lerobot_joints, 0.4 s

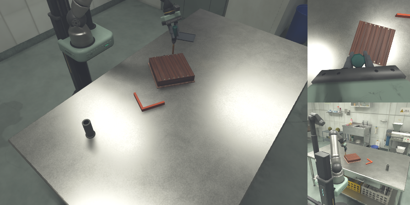R joints -49 29 -20 92 -18 41 60, 593 280 198, 48 -12 -87, -25 -97 0, 28. Torso joints 430. Base. Camera 1251 -703 933, -42 51 -75, 76 64 0
{"j1.pos": -49.0, "j2.pos": 28.9, "j3.pos": -19.9, "j4.pos": 92.4, "j5.pos": -18.1, "j6.pos": 40.8, "j7.pos": 59.7, "grip.pos": 26, "t1.pos": 429.6, "forward.pos": 0.0, "left.pos": 0.0, "turn_left.pos": 0.0}

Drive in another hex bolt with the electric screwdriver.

{"j1.pos": -49.0, "j2.pos": 29.4, "j3.pos": -19.9, "j4.pos": 92.6, "j5.pos": -18.1, "j6.pos": 40.3, "j7.pos": 59.9, "grip.pos": 0, "t1.pos": 429.3, "forward.pos": 0.0, "left.pos": 0.0, "turn_left.pos": 0.0}
